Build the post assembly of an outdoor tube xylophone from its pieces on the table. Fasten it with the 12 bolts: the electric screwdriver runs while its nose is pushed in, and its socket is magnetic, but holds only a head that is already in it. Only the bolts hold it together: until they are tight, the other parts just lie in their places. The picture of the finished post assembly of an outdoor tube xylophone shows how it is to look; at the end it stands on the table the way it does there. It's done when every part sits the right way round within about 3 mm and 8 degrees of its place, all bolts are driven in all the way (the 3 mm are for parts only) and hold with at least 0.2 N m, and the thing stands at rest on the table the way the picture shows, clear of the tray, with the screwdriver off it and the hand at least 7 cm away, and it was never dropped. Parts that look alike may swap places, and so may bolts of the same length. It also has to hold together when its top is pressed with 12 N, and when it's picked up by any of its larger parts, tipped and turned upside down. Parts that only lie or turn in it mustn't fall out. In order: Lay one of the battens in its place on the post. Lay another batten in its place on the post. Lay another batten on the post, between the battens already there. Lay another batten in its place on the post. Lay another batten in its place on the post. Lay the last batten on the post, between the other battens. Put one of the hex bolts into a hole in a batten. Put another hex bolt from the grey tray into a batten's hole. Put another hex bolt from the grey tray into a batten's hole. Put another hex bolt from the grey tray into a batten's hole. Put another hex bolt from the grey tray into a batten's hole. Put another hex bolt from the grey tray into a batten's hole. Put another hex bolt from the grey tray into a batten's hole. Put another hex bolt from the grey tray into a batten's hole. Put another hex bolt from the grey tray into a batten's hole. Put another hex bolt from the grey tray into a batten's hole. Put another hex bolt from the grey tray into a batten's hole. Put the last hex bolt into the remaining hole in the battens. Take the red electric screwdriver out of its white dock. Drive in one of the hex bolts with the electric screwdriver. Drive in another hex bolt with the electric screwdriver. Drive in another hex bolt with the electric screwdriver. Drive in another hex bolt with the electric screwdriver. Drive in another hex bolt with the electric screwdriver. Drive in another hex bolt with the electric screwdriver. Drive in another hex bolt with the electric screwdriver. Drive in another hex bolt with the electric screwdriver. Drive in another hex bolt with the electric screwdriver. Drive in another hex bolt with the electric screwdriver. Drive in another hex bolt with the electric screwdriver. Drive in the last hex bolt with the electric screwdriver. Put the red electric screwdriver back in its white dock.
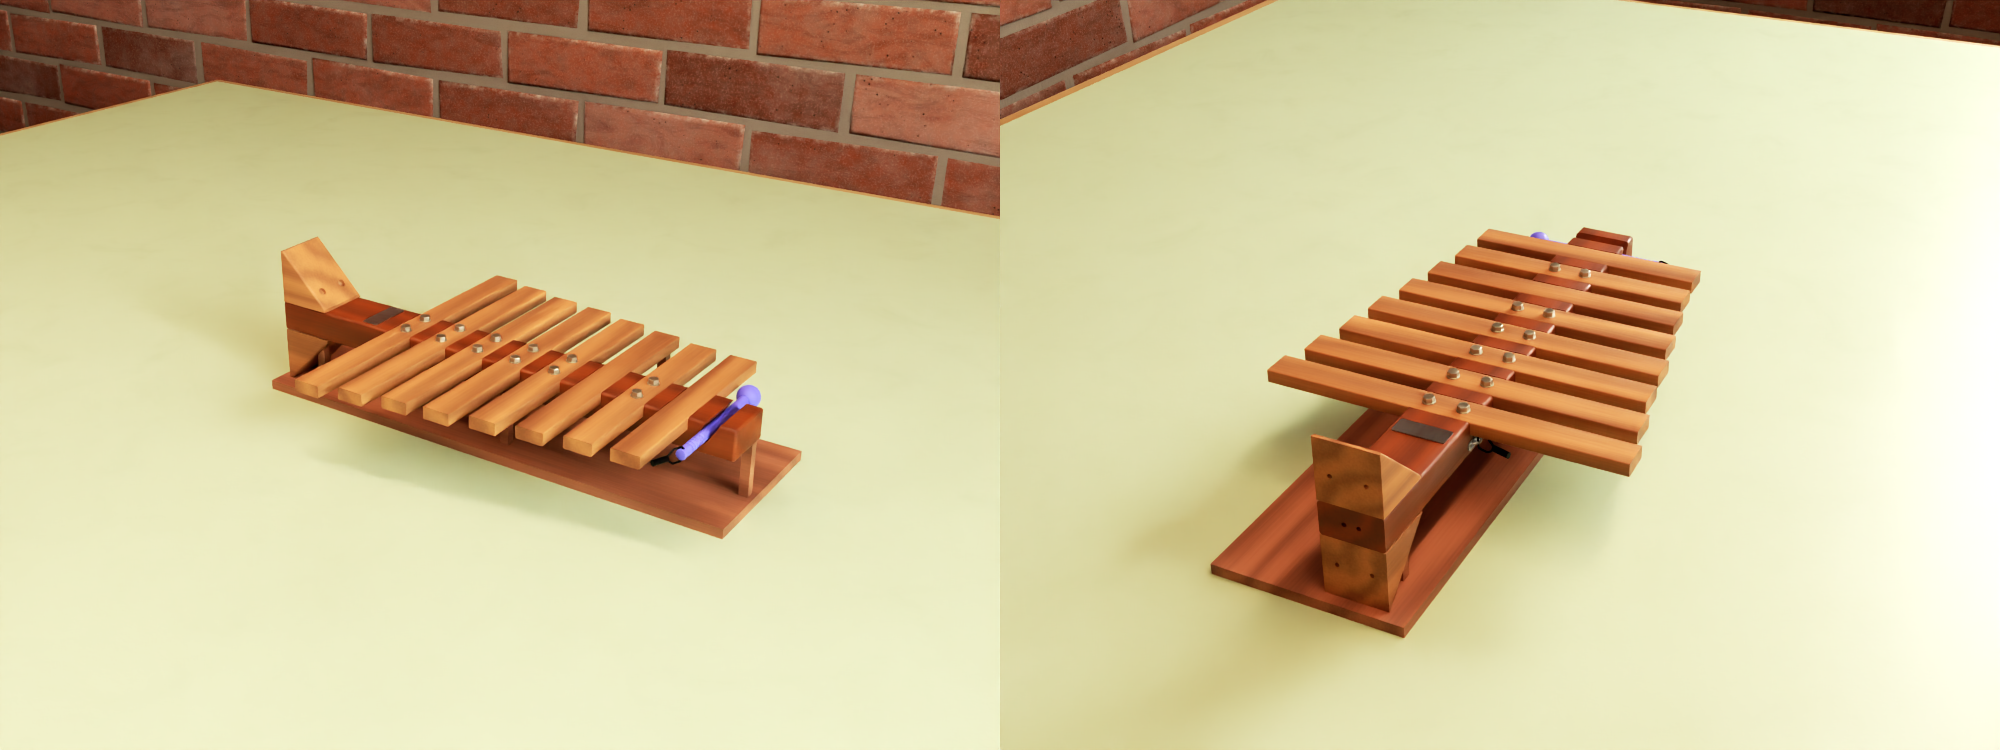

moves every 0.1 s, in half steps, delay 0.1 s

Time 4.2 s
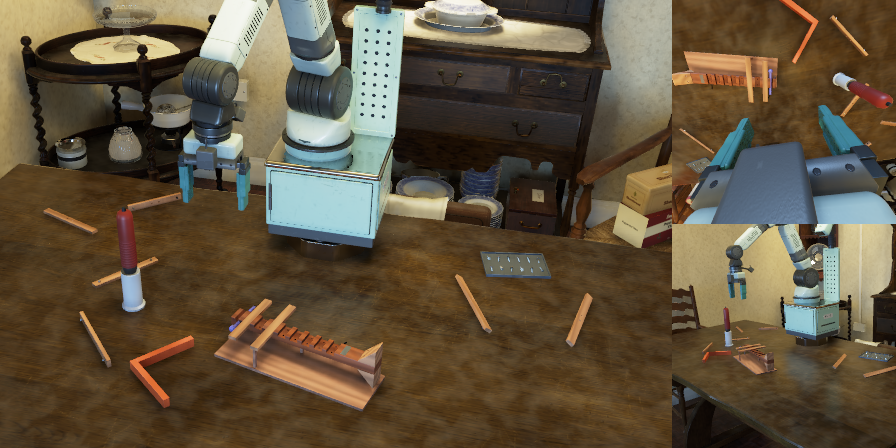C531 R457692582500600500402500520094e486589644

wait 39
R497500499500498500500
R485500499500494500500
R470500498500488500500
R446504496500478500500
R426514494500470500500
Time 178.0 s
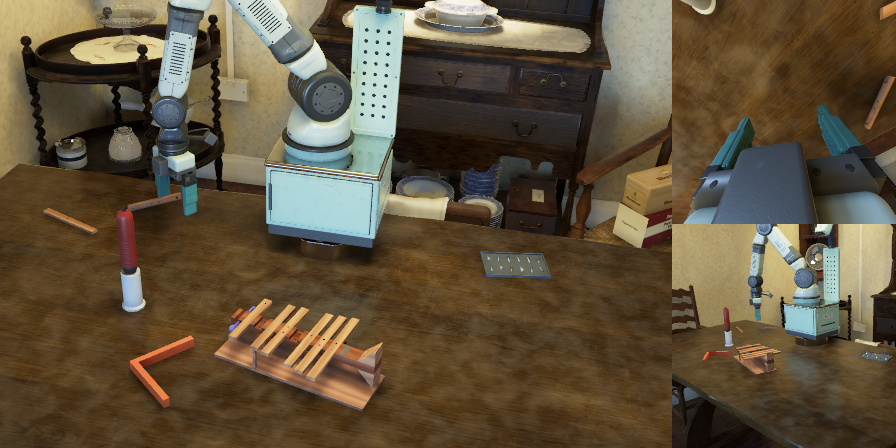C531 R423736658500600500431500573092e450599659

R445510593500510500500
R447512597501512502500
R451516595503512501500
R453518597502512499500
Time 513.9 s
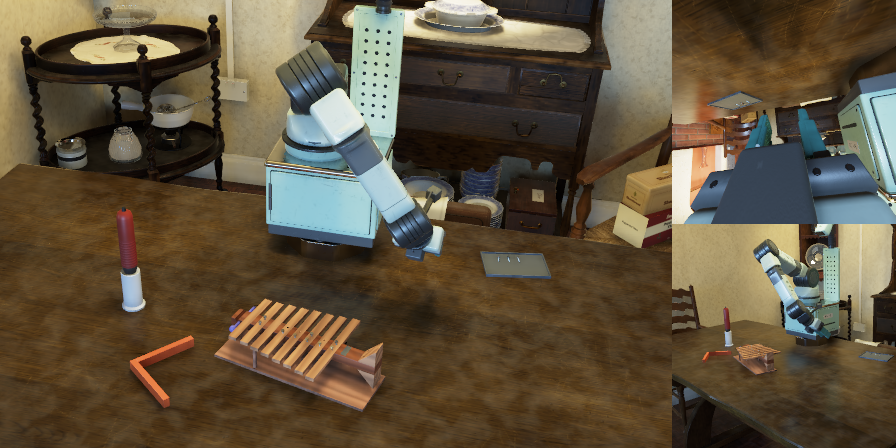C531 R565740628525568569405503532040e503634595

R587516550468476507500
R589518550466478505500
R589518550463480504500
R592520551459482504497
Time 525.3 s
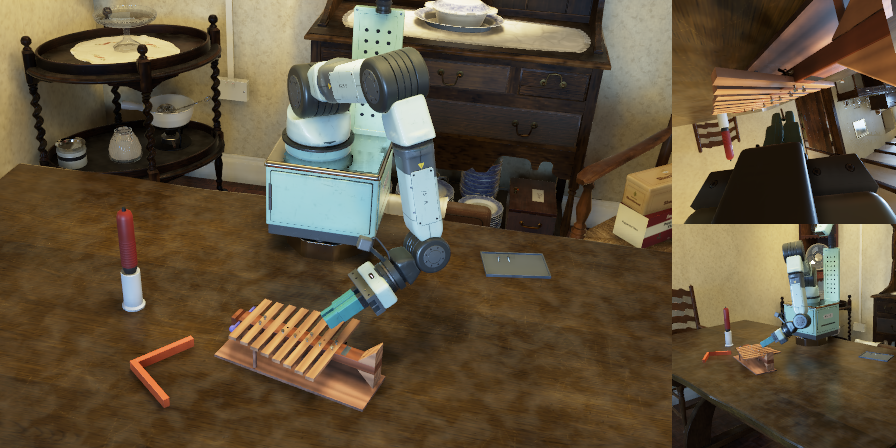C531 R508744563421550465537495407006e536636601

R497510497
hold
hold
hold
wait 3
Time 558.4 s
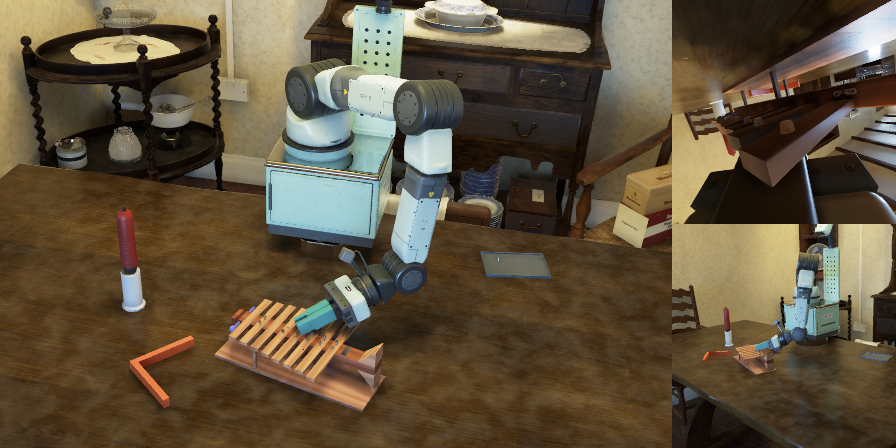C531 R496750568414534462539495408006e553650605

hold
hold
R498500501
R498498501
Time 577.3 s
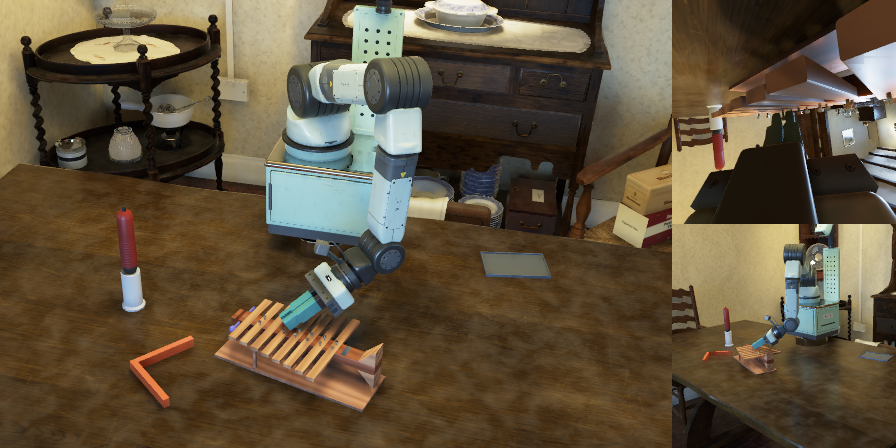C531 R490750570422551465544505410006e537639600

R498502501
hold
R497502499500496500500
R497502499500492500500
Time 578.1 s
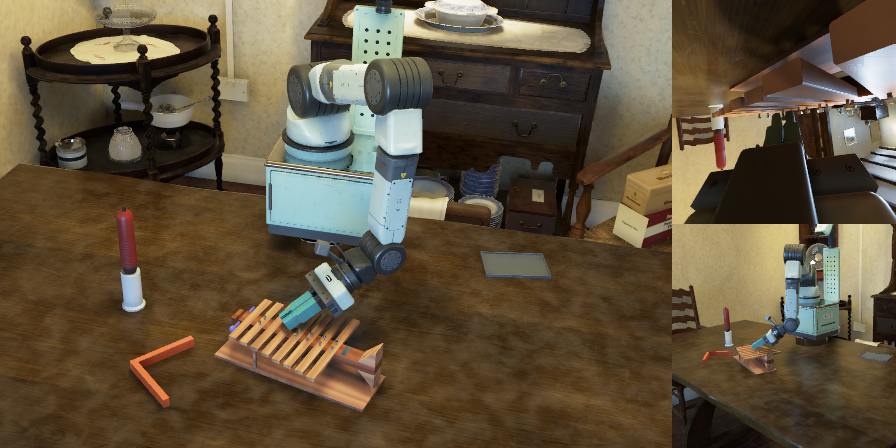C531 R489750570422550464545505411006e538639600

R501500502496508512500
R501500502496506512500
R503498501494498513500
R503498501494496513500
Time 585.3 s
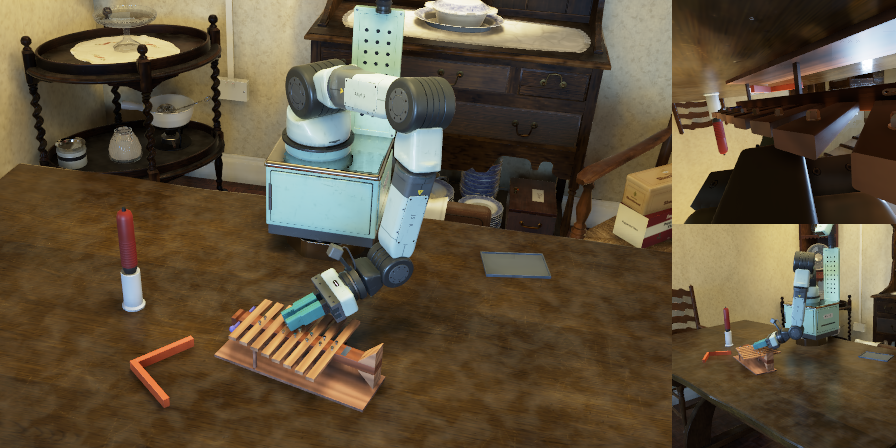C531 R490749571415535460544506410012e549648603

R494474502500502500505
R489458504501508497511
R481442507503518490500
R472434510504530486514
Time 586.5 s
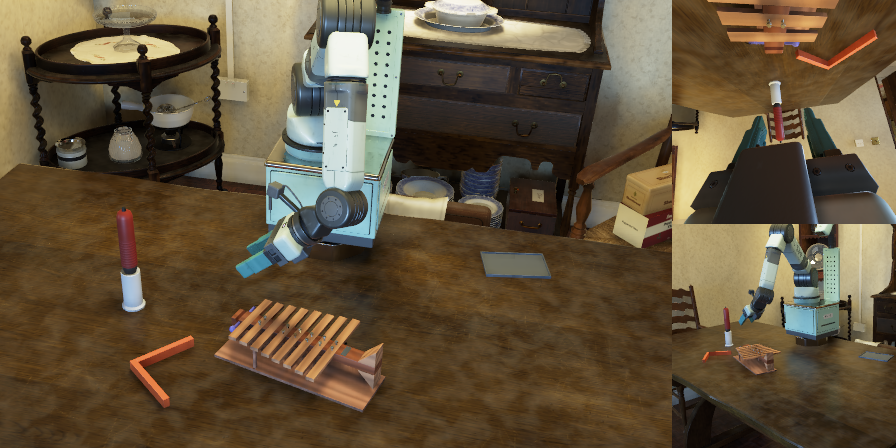C531 R469720579428566522474503404055e513613609

R436460529488554477500
R436462529486552477508
R430464529482554479500
R431468528483554481509
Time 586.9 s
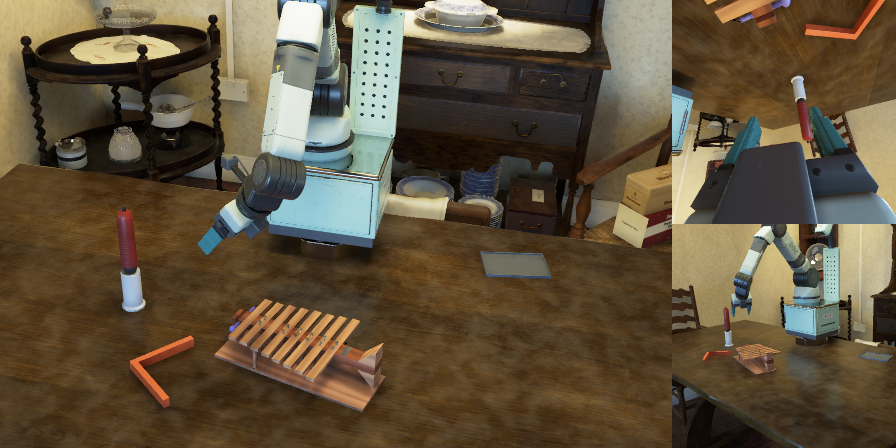C531 R456711585453580538440502420071e497605616

R430472529481554483500
R431476528478552484500
R431478528476552487500
R431480526475552490500
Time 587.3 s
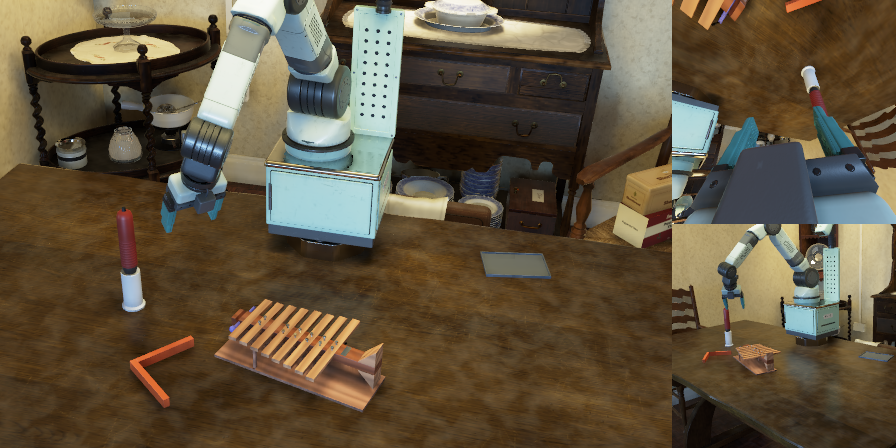C531 R441706591479590539414501449080e483601623

R433484525474554492500
R437486526473554495500
R442490527473552497500
R443494526474552498500
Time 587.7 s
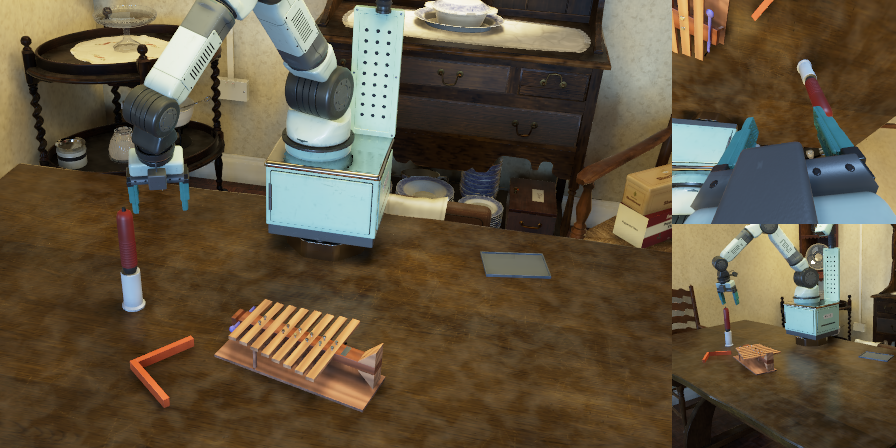C531 R427702596497597525401500485080e474599631

R447498525473552501500
R448500522473550503500
R448502522477544506500
R452504521483536506500
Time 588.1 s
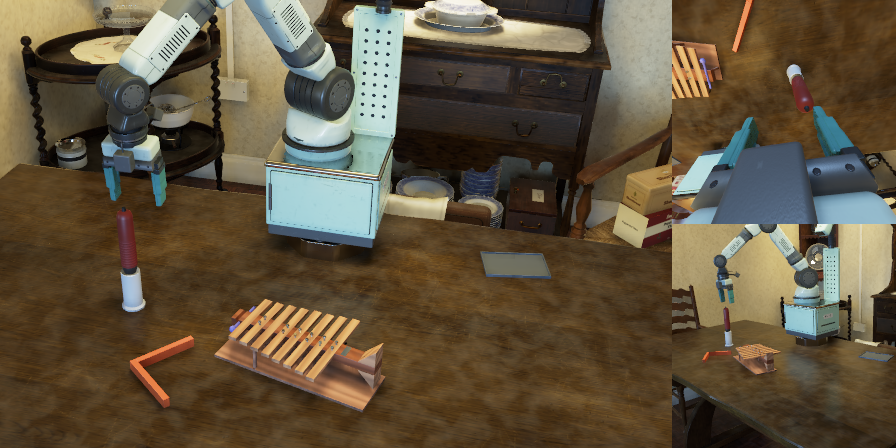C531 R416702601502600507403500522080e468597638

R463506515489522504500
R475506509494512502500
hold
hold
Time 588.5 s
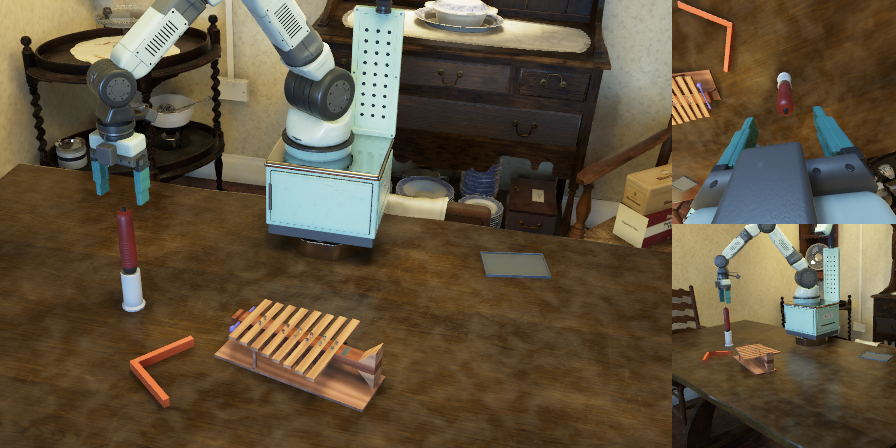C531 R409703604500600499407500537080e465597641

hold
hold
hold
hold
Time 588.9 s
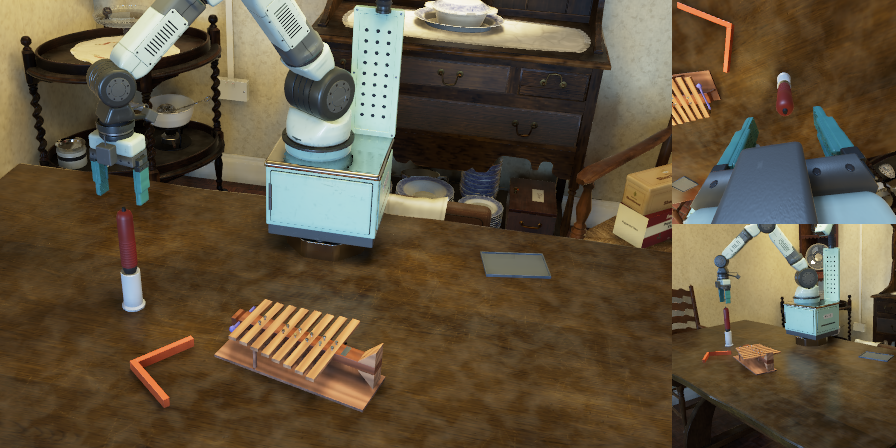C531 R409703604500600499407500537080e465597641

hold
hold
hold
hold
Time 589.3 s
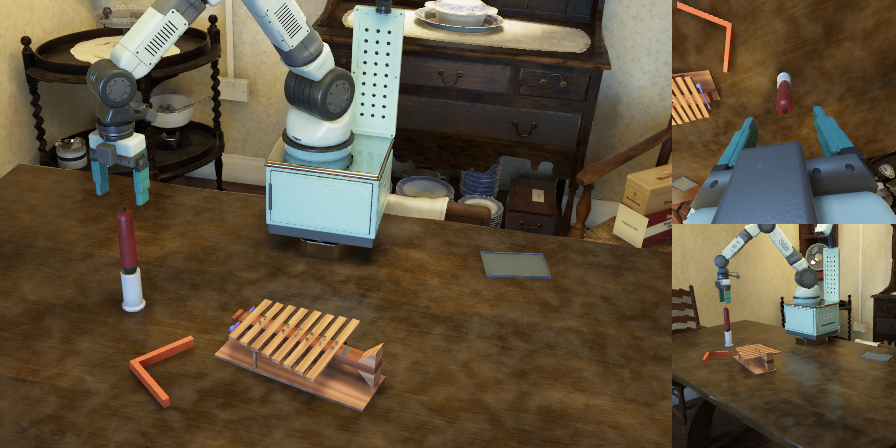C531 R409703604500600499407500537080e465597641

hold
hold
hold
hold
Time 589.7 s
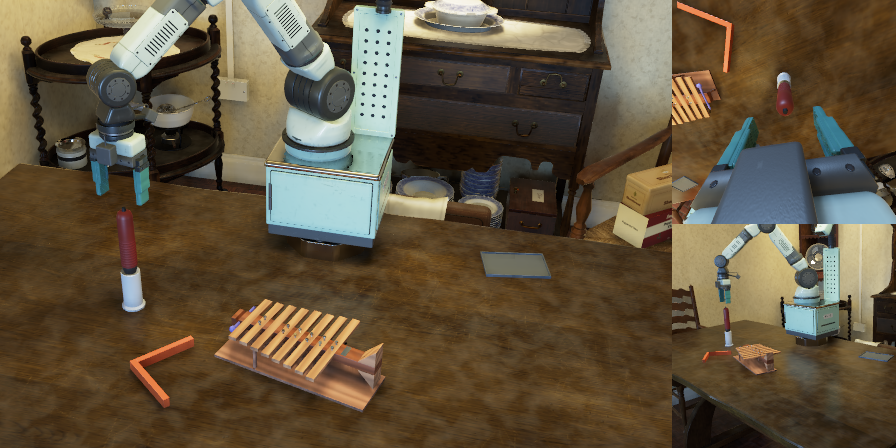C531 R409703604500600499407500537080e465597641

hold
hold
hold
hold
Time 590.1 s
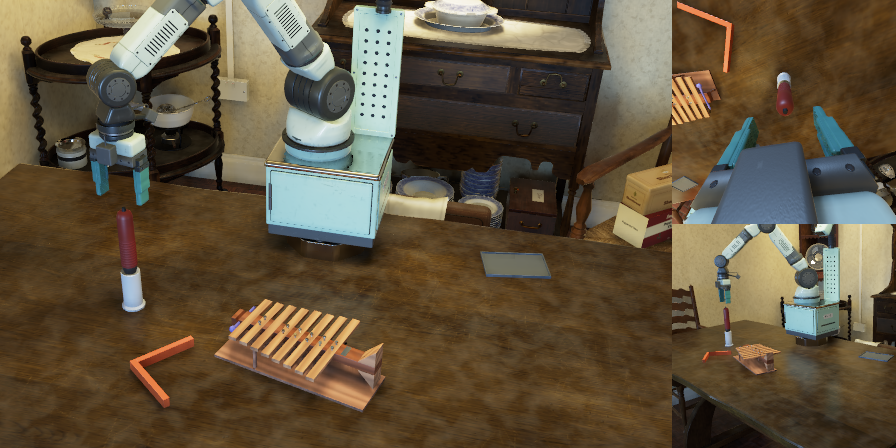C531 R409703604500600499407500537080e465597641

R501504502500500500503
R501514502
R499528503500500500485
R498548501
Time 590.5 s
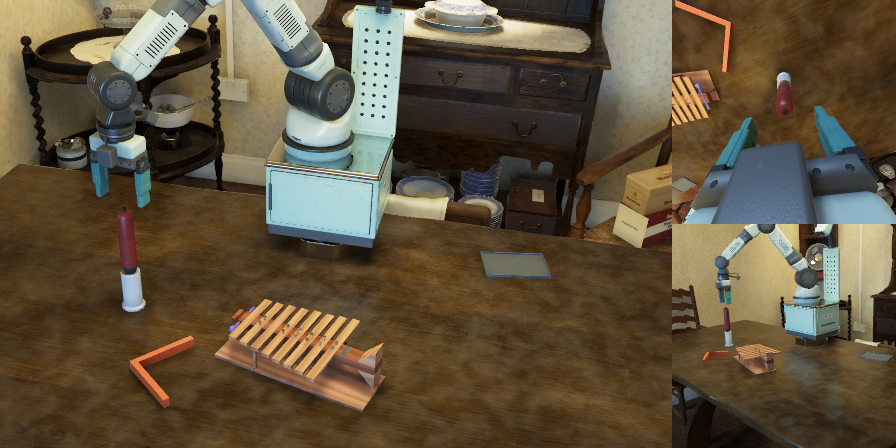C531 R409705604500600499407500537083e464597641

R501564502500500500475
R503574501
R502572499
R500564500
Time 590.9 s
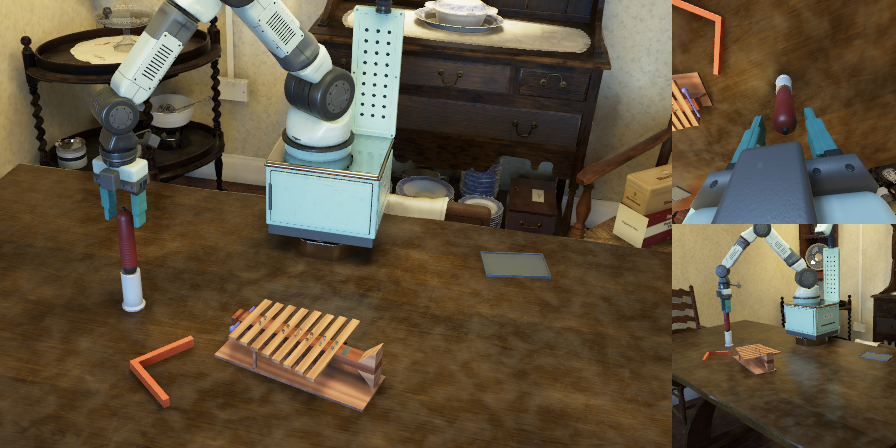C531 R409719604500600500407500537056e460602637

R500546500
R500528500
R499514498
hold
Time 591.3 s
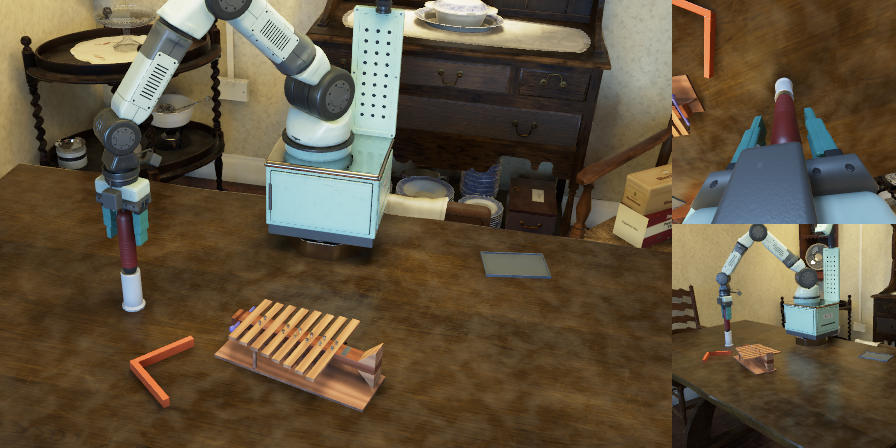C531 R409727604500600499407500537056e455607634

R500502500
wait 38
R500500500500500500460
R500500500500500500460
R500500500500500500460
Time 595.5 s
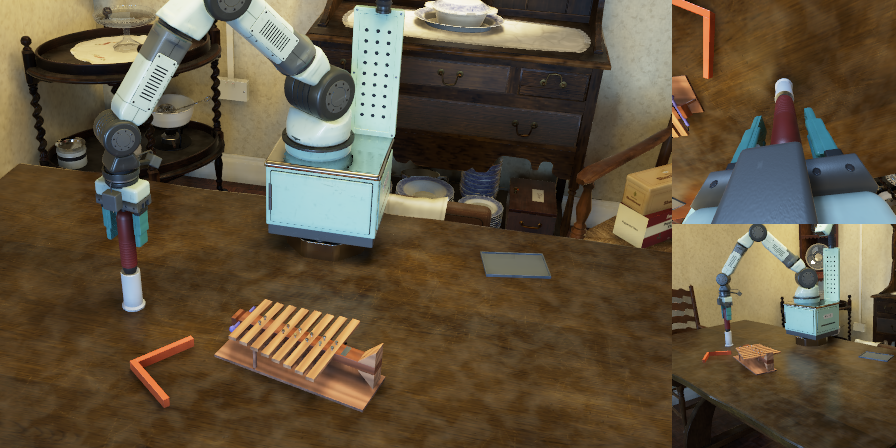C531 R409728604499600499407500537056e455608633

R500500500500500500460
R500500500500500500463
hold
hold
hold
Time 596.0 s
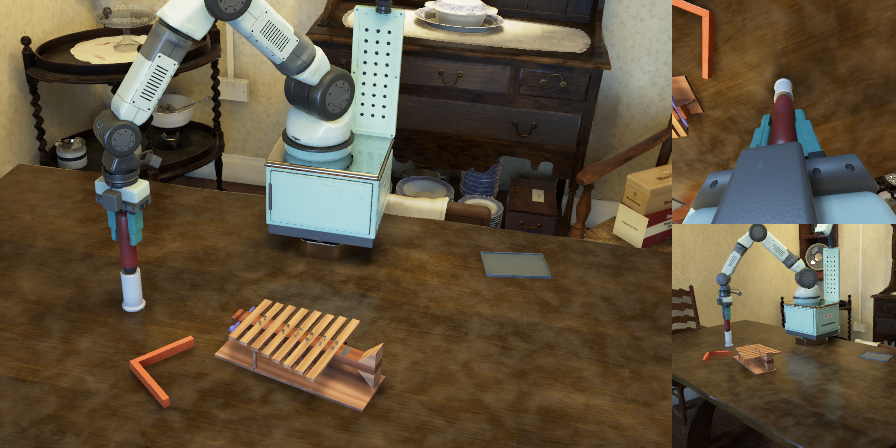C531 R409727604499600500407499537032e455608633

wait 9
R500496500
R500486500
R500472500
R499454498
R499442498
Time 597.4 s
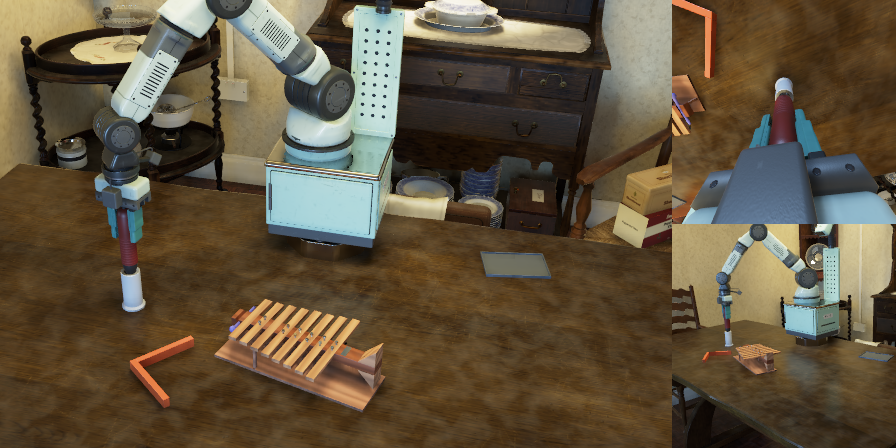C531 R409725604500600499407500537032e456606634

R499438498
R498436501
R498436501
R506440498
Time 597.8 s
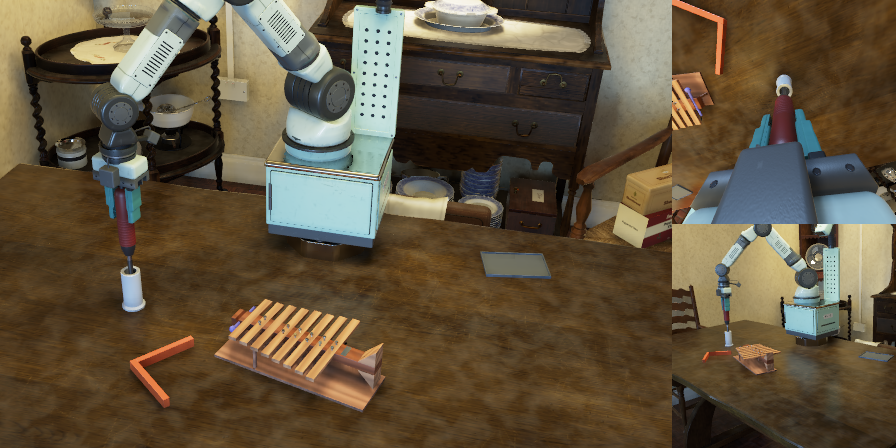C531 R409713604500600499407500537032e461601638

R525446487
R547452475500502500500
R569464468
R586476460500504500500
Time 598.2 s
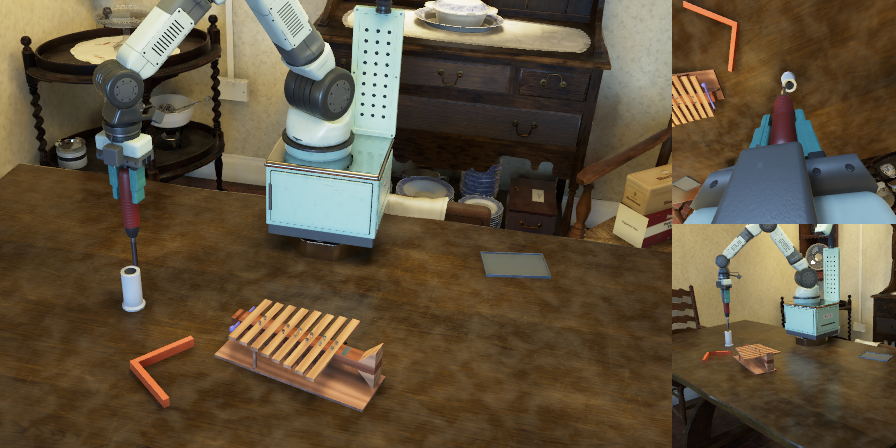C531 R414701601499600499407500537032e468596641

R596486452
R599492449499504498500
R602498452
R599502457500504500500
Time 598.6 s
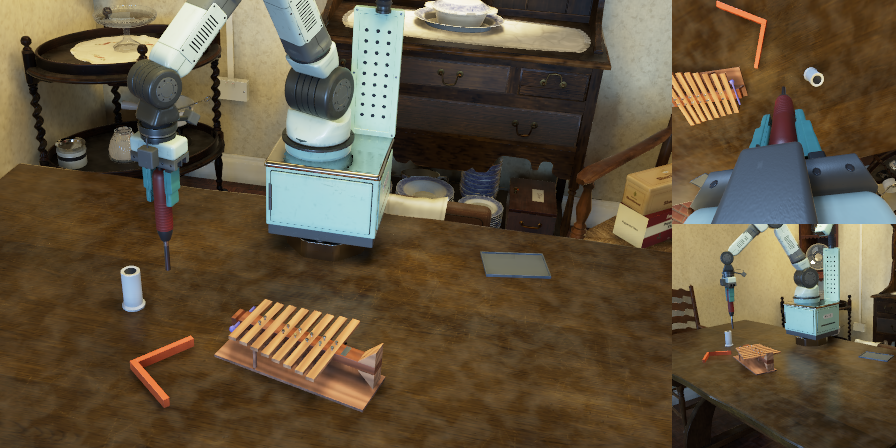C531 R433698592500600499408500540032e478592642

R599506455
R598510453500502500500
R597516451499502498500
R592522453499504498500
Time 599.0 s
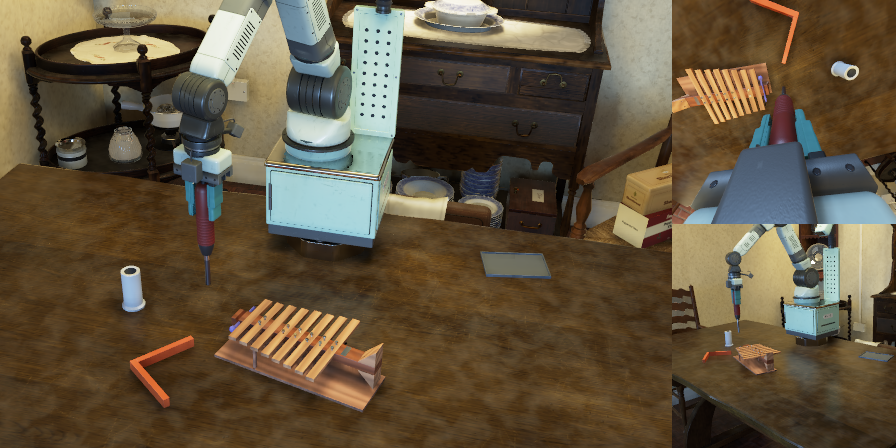C531 R455700583500600499409500541032e486591639

R585528458
R567530468500502500500
R540530482
R521526493
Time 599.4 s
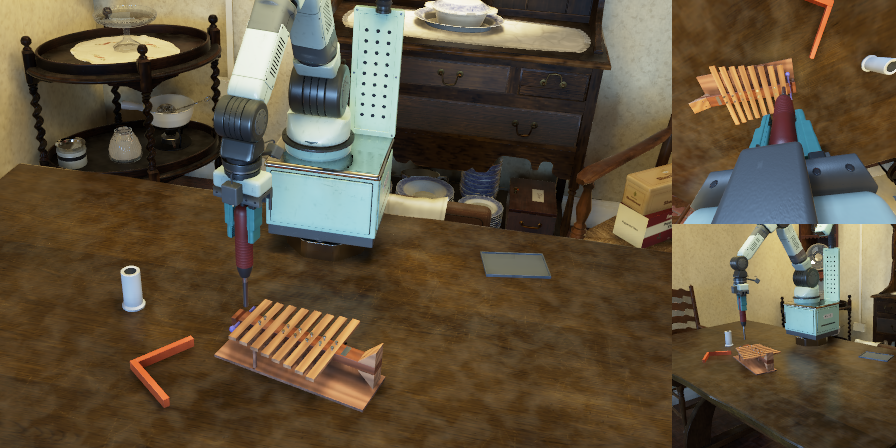C531 R472706574500600499410500543032e492593633

R508518497
R502510499
hold
hold
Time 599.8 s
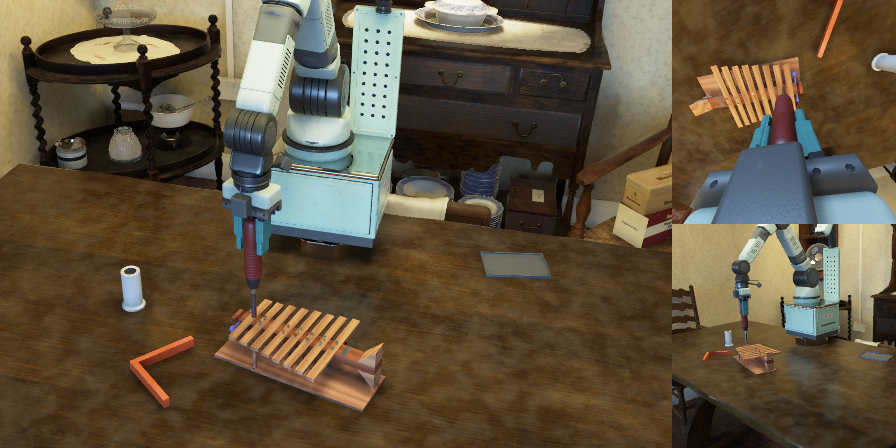C531 R475710573500600499410501544032e492595630

hold
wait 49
R504500501
R509502501
R511504501
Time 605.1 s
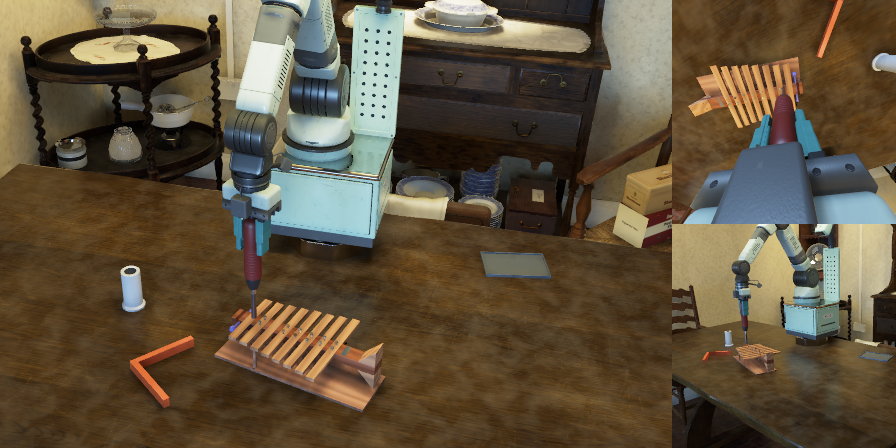C531 R475710573500600499410501544032e492595630

R508504499
R508504499
R506502500
hold
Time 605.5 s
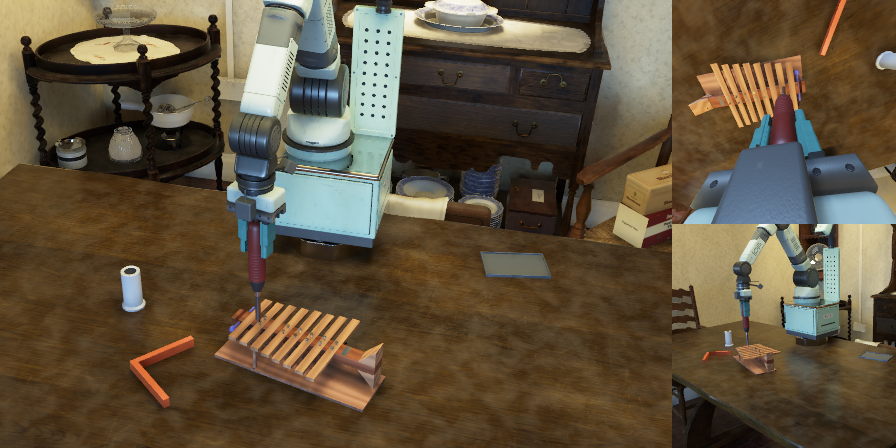C531 R477712573500600499410500543032e493595629

hold
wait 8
R501498497
R501502497
R501504497
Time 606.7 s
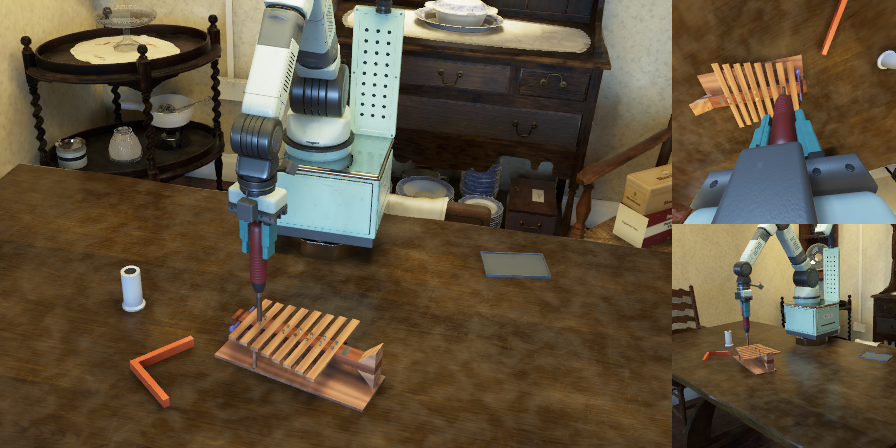C531 R477712573500600499410501544032e493596629

R500508500
R501510502
R501510502
hold
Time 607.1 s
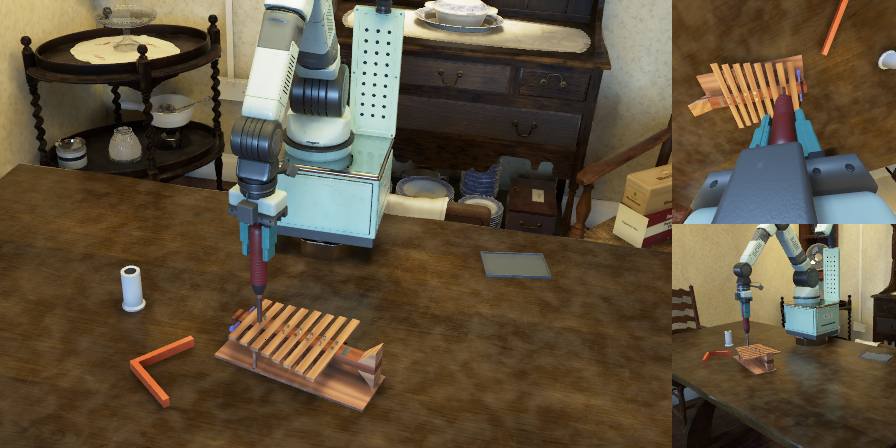C531 R477713573500600499410500544032e493596628

R500508500
hold
R501506502
R501508502
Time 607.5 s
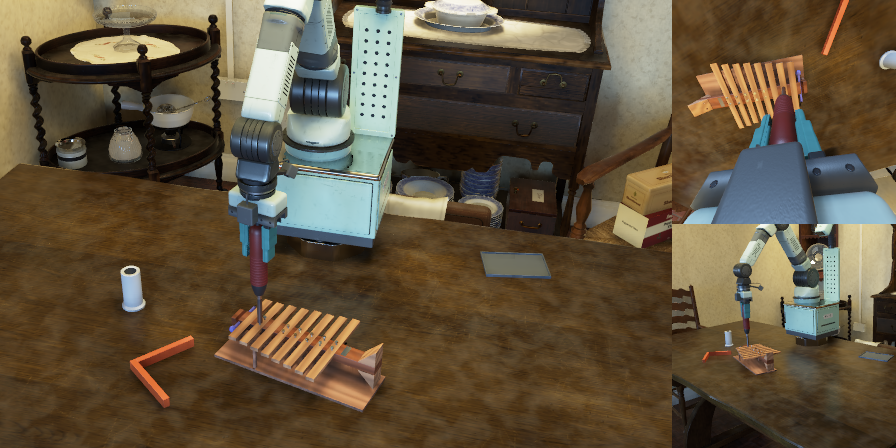C531 R477714573500600499410501544032e493596628

hold
R500508500
hold
R501508502
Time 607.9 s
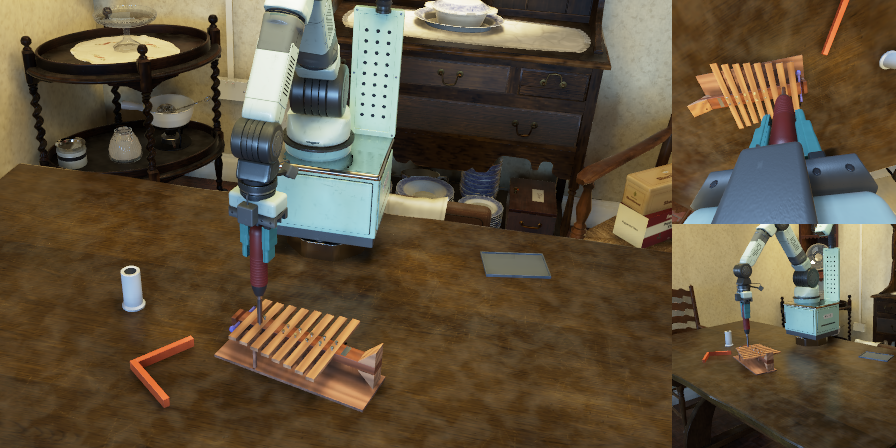C531 R478714573500600499410500544032e493596628

R501508502
hold
hold
hold
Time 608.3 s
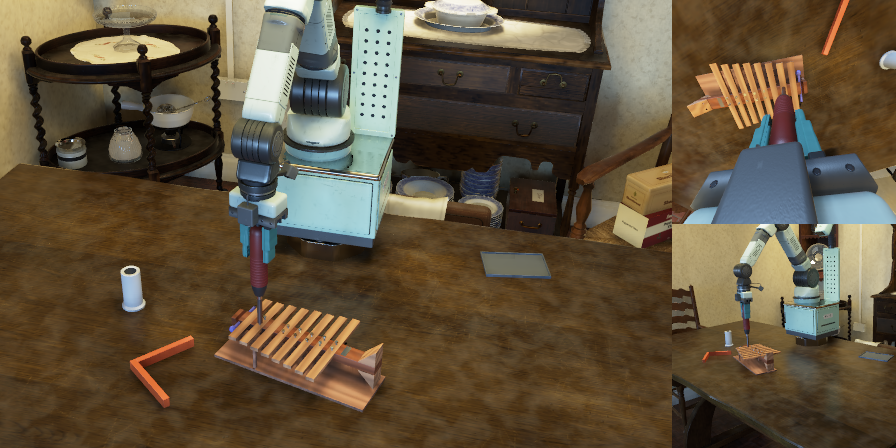C531 R478714573500600499410500544032e493596628

hold
hold
hold
hold
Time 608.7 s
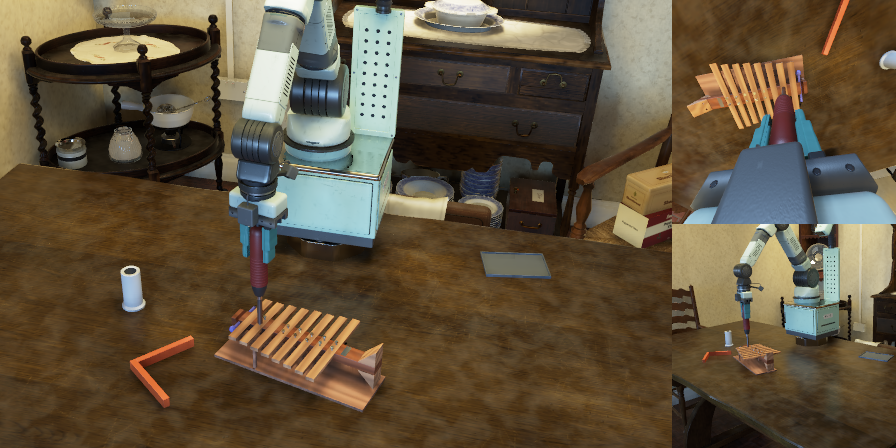C531 R478714573500600499410500544032e493596627

R500508500
hold
hold
hold
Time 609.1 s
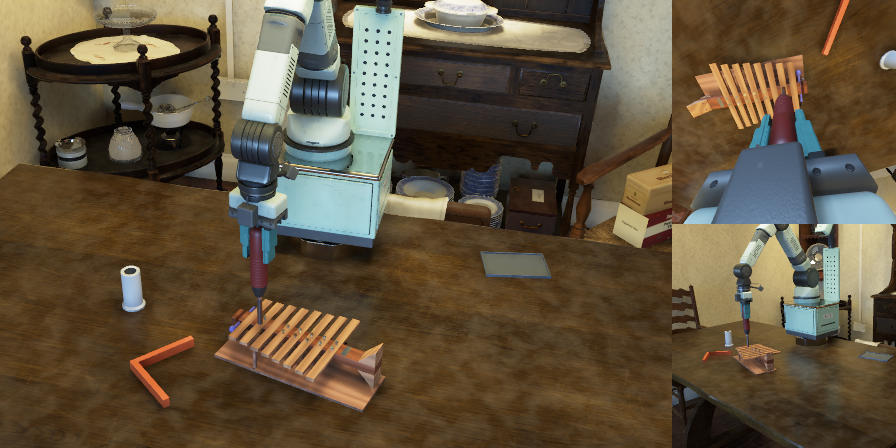C531 R478714573500600500410500544032e493597627

hold
hold
R501506502
hold
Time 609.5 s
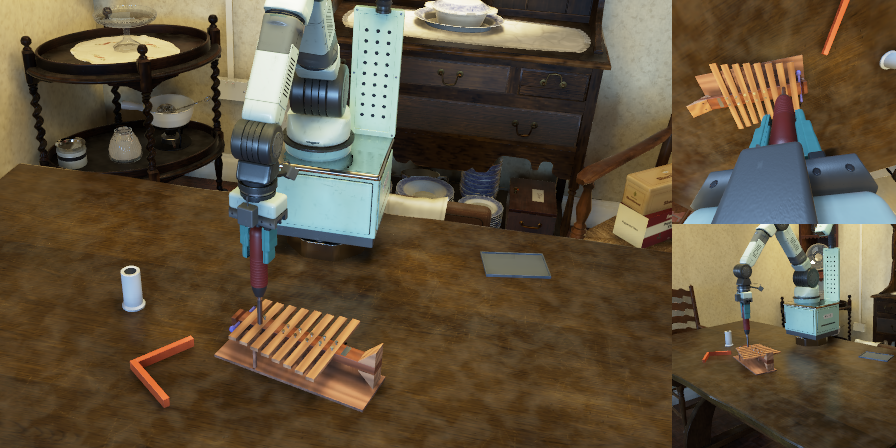C531 R478714573500600499410500544032e493597627

hold
hold
hold
R501508502
